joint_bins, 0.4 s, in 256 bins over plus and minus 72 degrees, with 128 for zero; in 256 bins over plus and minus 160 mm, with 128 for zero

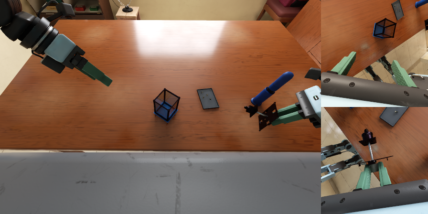R joints 123 94 -103 120 -67 71 -38, 360 -373 902, 0 49 -87, 85 -46 -26, 19. L joints 122 60 -83 119 112 -72 23, 435 173 1013, 0 -50 -87, -59 -70 40, 88. Torso joints 396. Base. Head 0 60. Camera 185 0 1282, 50 0 -87, 0 -100 0

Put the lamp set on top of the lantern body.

125 115 130 135 135 111 126 21 131 127 123 126 135 140 180 189 125 128 128 128 128 128
